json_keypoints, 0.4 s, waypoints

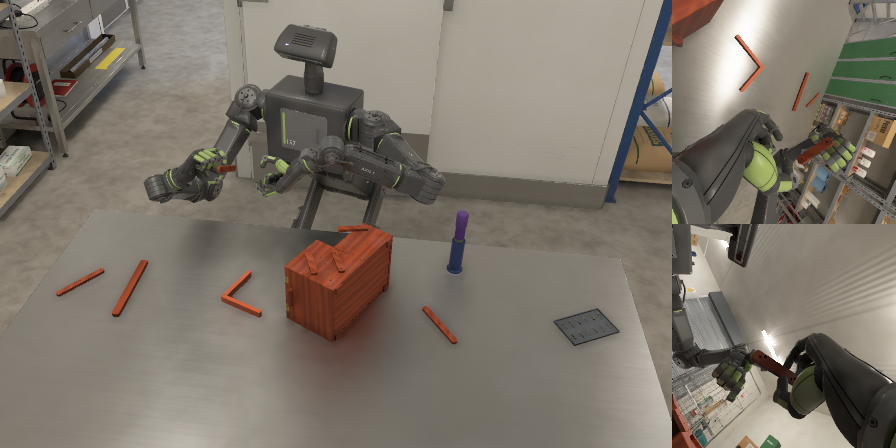R 491 -46 1101, 2 100 -3, -45 4 89, 5, tips 18 34 106, 18 61 107, 6 45 63, -11 43 56, -22 42 51. L 453 29 1088, 0 -100 0, -50 0 86, 18, tips 17 -24 106, 17 -70 108, 7 -43 74, -10 -40 66, -21 -39 59. Base. Camera 1808 843 2090, -74 -31 -60, -40 92 1
{"right": {"points": [488.6, -165.5, 1104.0, 496.9, -46.1, 1089.5, 485.9, -45.2, 1111.5], "thumb": [17.7, 33.6, 106.1], "index": [18.1, 61.3, 107.3], "middle": [6.3, 45.0, 62.9], "ring": [-10.5, 42.8, 56.2], "little": [-21.9, 42.0, 51.1]}, "left": {"points": [453.1, 149.5, 1088.3, 443.2, 29.5, 1104.6, 462.4, 29.5, 1071.6], "thumb": [17.2, -23.6, 106.0], "index": [17.1, -70.4, 107.8], "middle": [6.5, -43.2, 74.4], "ring": [-10.2, -40.2, 66.0], "little": [-21.4, -38.9, 59.2]}, "base": [0.0, 0.0, 0.000]}

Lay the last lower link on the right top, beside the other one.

{"right": {"points": [490.4, -122.6, 1108.0, 495.8, -2.7, 1098.4, 485.9, -2.5, 1115.8], "thumb": [18.0, 38.7, 104.1], "index": [19.1, 55.8, 104.9], "middle": [6.3, 44.4, 62.9], "ring": [-10.7, 43.1, 55.9], "little": [-21.4, 42.0, 51.1]}, "left": {"points": [453.3, 125.0, 1087.8, 443.6, 5.0, 1103.9, 462.8, 5.1, 1071.0], "index": [17.6, -68.8, 106.8], "middle": [6.5, -43.2, 74.5], "ring": [-10.2, -40.0, 65.4], "little": [-21.3, -38.9, 59.3]}, "base": [0.0, -0.4, -0.001]}
